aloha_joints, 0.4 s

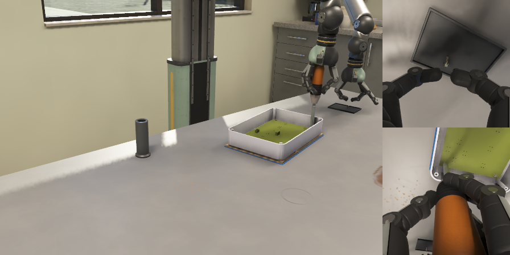R joints 90 -4 -125 68 -58 15 -45, 544 18 170, -5 -2 -100, -86 -50 5, 29, tips 0 -19 144, 23 6 146, 0 28 145, -23 6 146. L joints 62 56 -106 82 -49 -10 146, 451 400 34, 0 0 -100, -86 -50 0, 9, tips 0 14 129, 23 -102 129, 0 -13 131, -23 -101 131. Torso joints 886. Base. Camera 1288 -1117 514, -73 58 -35, 62 78 1
[1.088, 0.971, -1.850, 1.439, -0.859, -0.181, 2.541, 0.07, 0.000, 0.014, 0.129, 0.023, -0.102, 0.129, 0.000, -0.013, 0.131, -0.023, -0.101, 0.131, 1.571, -0.073, -2.185, 1.181, -1.020, 0.260, -0.784, 0.23, 0.000, -0.019, 0.144, 0.023, 0.006, 0.146, 0.000, 0.028, 0.145, -0.023, 0.006, 0.146, 0.886, 0.000, 0.000, 0.000]

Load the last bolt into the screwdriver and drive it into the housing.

[1.089, 0.970, -1.849, 1.439, -0.860, -0.181, 2.541, 0.08, 0.000, 0.015, 0.129, 0.023, -0.102, 0.129, 0.000, -0.013, 0.131, -0.023, -0.104, 0.128, 1.576, -0.068, -2.182, 1.189, -1.023, 0.259, -0.782, 0.12, 0.000, 0.005, 0.133, 0.023, -0.004, 0.141, 0.000, 0.007, 0.138, -0.023, -0.002, 0.143, 0.886, 0.000, 0.000, 0.000]
